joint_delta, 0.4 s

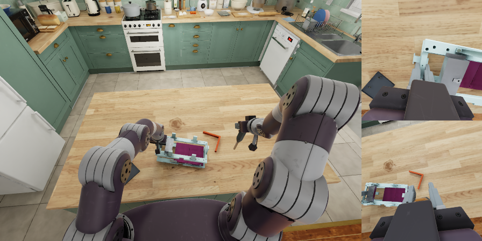R joints 31 13 29 115 -58 -22 31, 471 -349 350, 64 -1 -77, -1 -100 0, 35. L joints -14 55 52 38 -10 26 10, 548 82 99, 18 3 -98, -21 -98 -7, 12. Torso joints 843. Base. Camera 22 -7 955, 64 -6 -76, -9 -100 0

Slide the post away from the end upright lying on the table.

R501500498502496500503490 L464501497499501506531488 B500500500
